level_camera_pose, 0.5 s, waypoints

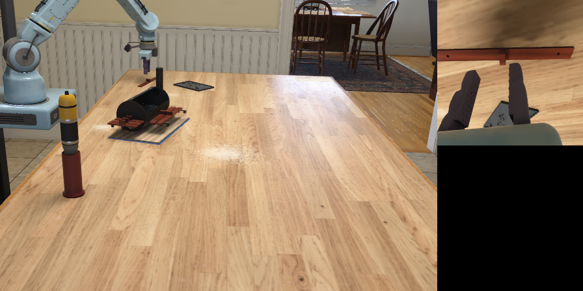R -291 434 2143, 0 100 0, 7 0 100, 36. Base. Camera 488, 1 34 94, 100 -3 0
R427609786500600500507500600036 B500500500

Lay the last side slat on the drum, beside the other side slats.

R428608785500600500449500586036
